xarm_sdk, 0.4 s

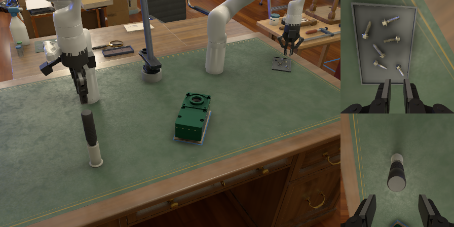R 475 -401 302, 0 0 -100, -100 0 0, 54. L 180 695 92, 14 -3 -99, 61 79 6, 16. Camera 1319 -482 829, -73 32 -60, 40 91 0
right.set_servo_cartesian([474.8, -400.5, 301.5, -179.9, -0.2, -90.1])
right.set_gripper_position(540)
left.set_servo_cartesian([180.1, 695.2, 91.9, 176.5, 7.6, 141.8])
left.set_gripper_position(163)

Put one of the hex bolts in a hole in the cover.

left.set_servo_cartesian([183.8, 696.5, 83.0, 179.7, 9.6, 163.9])
left.set_gripper_position(193)
